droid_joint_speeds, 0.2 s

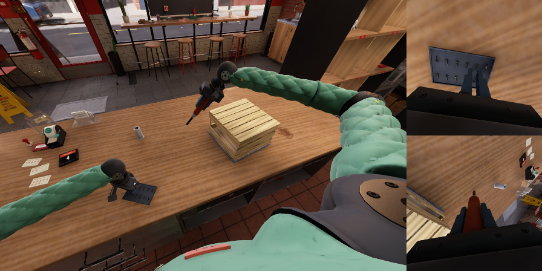R joints 66 63 -66 117 -91 64 -115, 725 -247 1083, 23 49 -84, 20 82 53, 31. L joints 49 53 -81 123 56 -83 34, 553 194 794, 0 0 -100, 59 81 0, 9. Torso joints 762. Base. Head -21 46. Camera 138 -31 1521, 64 -25 -72, -36 -93 0

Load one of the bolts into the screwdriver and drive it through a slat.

[-0.20, 0.54, 0.08, 0.19, 0.39, -0.47, -0.22, 0.81, 0.05, 0.00, -0.08, -0.02, 0.01, 0.05, 0.02, 0.91, 0.009, 0.000, 0.000, 0.00, 0.00, 0.00]
